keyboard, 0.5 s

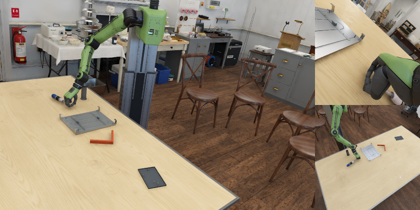R -480 889 1783, -2 100 4, -59 2 -80, 0, tips 18 39 106, 20 51 108, 7 44 65, -10 42 57. Base. Camera 1657, 6 40 91, 99 -15 0

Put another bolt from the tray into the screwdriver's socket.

> a5 r1 s6 k5 l5
